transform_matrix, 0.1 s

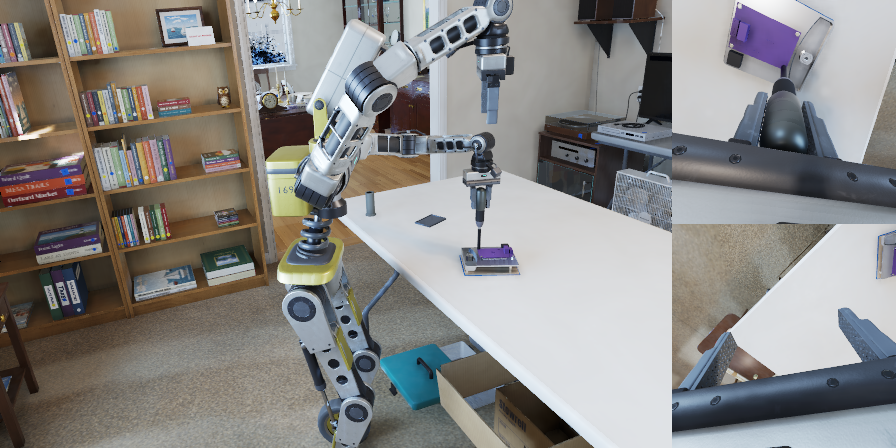R 441 -232 1368, 0 0 -100, 0 100 0, 110. L 480 285 969, 0 0 -100, -98 -22 0, 36. Base. Camera 316 -1383 1580, -18 91 -37, 98 16 -8
right matrix: -1.000 0.000 -0.001 0.441 0.000 1.000 0.005 -0.232 0.001 0.005 -1.000 1.368; gripper: 0.110
left matrix: 0.220 -0.976 -0.003 0.480 -0.976 -0.220 0.000 0.285 -0.001 0.003 -1.000 0.969; gripper: 0.036
base: 0.000 0.000 0.000

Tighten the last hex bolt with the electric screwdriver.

right matrix: -1.000 0.000 -0.001 0.442 0.000 1.000 0.005 -0.232 0.001 0.005 -1.000 1.367
left matrix: 0.214 -0.977 0.002 0.480 -0.977 -0.214 -0.002 0.285 0.002 -0.002 -1.000 0.965; gripper: 0.020
